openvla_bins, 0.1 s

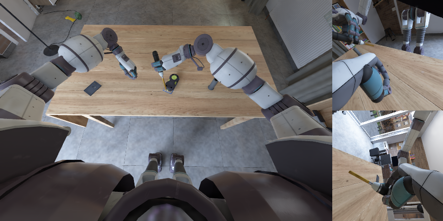R -39 -262 643, -57 -19 80, -76 49 -43, 25, tips 22 36 153, 30 81 155, 6 81 154. L -246 -234 786, -5 47 88, -88 -44 19, 0, tips 25 -49 132, 28 -65 135, 9 -56 78. Base. Camera 1504, 0 -36 -93

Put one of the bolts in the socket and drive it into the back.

126 125 122 140 120 128 20 128 128 128 128 128 128 128 128 128 128 128 128 128 128 128 1 128 128 128 128 128 128 128 128 128 128 128 128
